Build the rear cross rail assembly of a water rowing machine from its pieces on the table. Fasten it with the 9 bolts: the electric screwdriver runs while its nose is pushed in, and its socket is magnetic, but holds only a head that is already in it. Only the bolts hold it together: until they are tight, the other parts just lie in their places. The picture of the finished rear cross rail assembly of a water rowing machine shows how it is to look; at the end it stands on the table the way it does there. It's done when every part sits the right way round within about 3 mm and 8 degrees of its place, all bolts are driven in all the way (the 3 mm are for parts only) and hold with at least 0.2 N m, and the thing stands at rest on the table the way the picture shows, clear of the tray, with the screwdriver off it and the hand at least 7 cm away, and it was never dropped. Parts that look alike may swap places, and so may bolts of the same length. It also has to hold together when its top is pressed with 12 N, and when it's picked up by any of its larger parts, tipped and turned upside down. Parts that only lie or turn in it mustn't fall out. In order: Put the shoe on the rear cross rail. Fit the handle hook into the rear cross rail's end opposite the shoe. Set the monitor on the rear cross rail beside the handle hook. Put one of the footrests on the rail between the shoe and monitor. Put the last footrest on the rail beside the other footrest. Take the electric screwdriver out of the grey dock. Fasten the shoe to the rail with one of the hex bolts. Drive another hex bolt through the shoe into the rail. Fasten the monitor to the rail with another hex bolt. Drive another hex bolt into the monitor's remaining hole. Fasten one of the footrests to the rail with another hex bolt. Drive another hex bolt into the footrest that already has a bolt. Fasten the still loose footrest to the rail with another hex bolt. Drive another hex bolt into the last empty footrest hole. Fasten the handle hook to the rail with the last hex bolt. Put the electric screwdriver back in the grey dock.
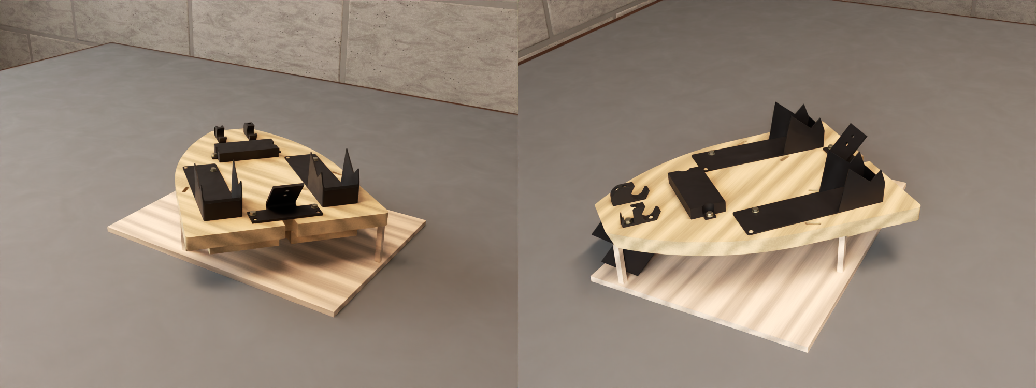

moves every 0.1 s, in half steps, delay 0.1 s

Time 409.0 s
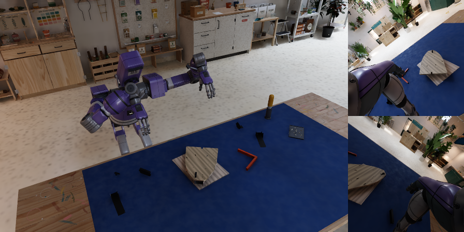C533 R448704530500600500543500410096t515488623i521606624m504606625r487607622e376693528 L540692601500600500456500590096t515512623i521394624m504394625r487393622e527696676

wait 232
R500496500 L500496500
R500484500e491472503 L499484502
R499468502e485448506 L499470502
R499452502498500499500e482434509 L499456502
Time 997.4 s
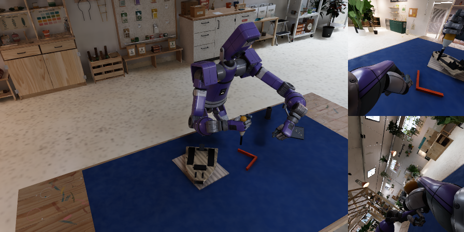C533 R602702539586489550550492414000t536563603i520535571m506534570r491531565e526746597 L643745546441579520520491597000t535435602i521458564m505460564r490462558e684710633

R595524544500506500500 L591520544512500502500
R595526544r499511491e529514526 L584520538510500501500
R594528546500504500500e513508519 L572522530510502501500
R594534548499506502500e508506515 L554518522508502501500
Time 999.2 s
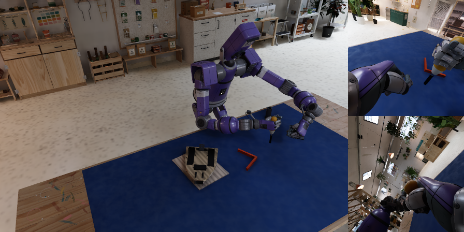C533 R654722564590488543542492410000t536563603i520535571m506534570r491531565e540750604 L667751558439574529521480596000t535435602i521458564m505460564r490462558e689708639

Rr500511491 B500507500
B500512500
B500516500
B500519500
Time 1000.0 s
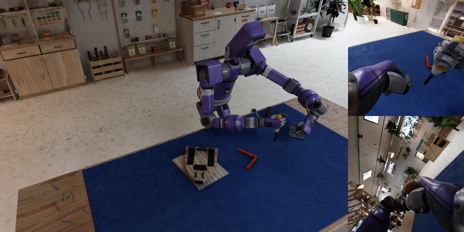C533 R664722569590488543542492410000t536563603i520535571m506535570r491531565e550750609 L678751563439574529521480596000t535435602i521458564m505460564r490462558e700708644

Ri502509487m499509488 B500535500
B500537500
B500538500
B500539500
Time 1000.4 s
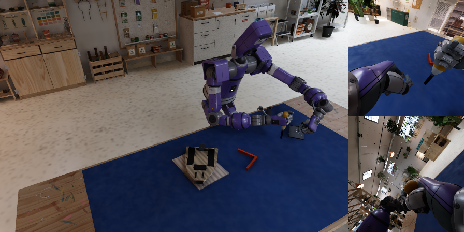C533 R677722576590488543542492410000t536563603i520536571m505534570r491531564e563750615 L690751569439574529521480596000t535435602i521458564m505460564r490462558e712708651

B500540500
B500540501
Rm500509488 B500540501
B500540500
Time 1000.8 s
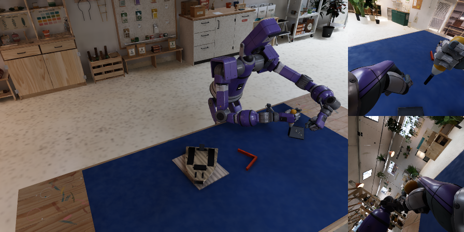C533 R692722583590488543542492410000t536563603i520536571m505535570r491531564e578750623 L705751577439574528521480596000t535435602i521458564m505460564r490462558e727708658

Rr498511491 B500539500
B500537500
B500534500
Ri501508486m501508487 B500532500
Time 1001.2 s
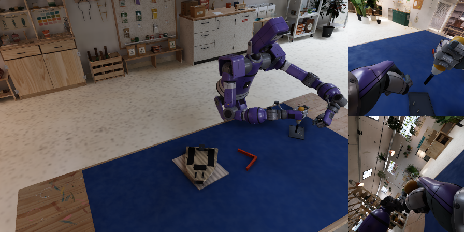C533 R707722590590488543542492410000t536563603i520536571m505535570r491531565e592750630 L720751584439574528521480596000t535435602i521458564m505460564r490462558e742708665

B500529500
Rr499510490 B500527500
B500523500
B500520500
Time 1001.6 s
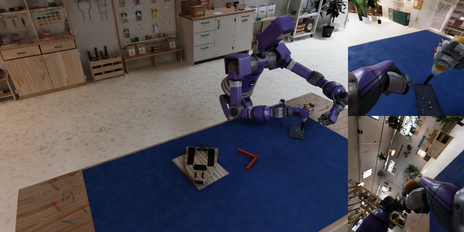C533 R718722596590488543542492410000t536563603i519536571m506535570r490531565e604750635 L731751589439574528521480596000t535435602i521458564m505460564r490462558e753708671

B500515500
Rr500511491 B500512500
B500508500
Rm500509488
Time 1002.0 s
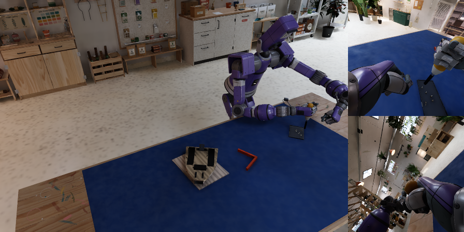C533 R724722599590488543542492410000t536563603i519535571m506534570r491531564e610750638 L737751592439574528521480596000t535435602i521458564m505460564r490462558e759708674

hold
hold
Ri502508486
hold
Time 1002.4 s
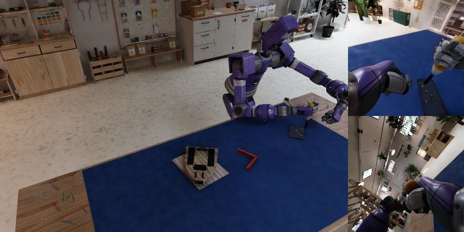C533 R725722599590488543542492410000t536563603i519536571m506535570r491531565e611750639 L738751593439574528521480596000t535435602i521458564m505460564r490462558e760708674

Rr499510490
hold
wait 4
L500504500
L500518500
